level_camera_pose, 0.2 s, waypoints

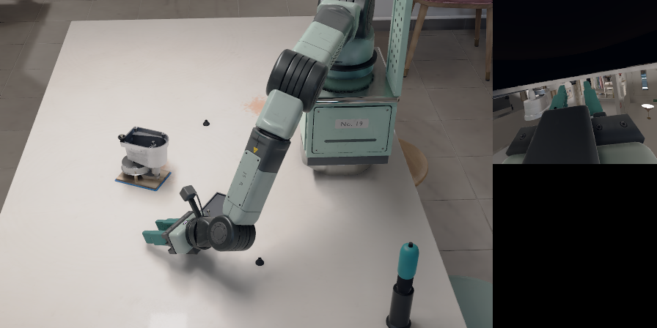R -204 1063 1263, -76 41 51, -56 0 -83, 34. Camera 1091, 0 57 82, 100 1 0
R449766566424541551444500417034

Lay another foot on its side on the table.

R449767566
